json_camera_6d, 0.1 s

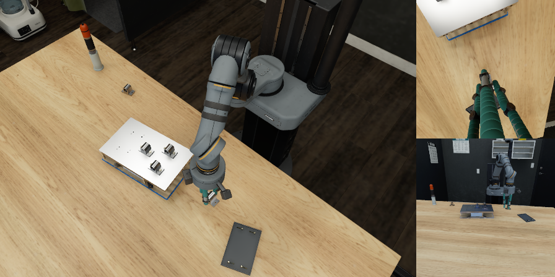R -1 183 1077, 0 55 83, 20 -82 54, 34. Base. Camera 1080, 0 -56 -83
{"arm": {"position": [-0.001, 0.183, 1.077], "rotation": [-0.979, -0.169, 0.112, 0.202, -0.816, 0.542], "gripper": 0.034}, "base": [0.000, 0.000, 0.000]}

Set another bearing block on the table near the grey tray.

{"arm": {"position": [0.004, 0.208, 1.104], "rotation": [-0.977, -0.171, 0.124, 0.211, -0.810, 0.547], "gripper": 0.024}, "base": [0.000, 0.000, 0.000]}
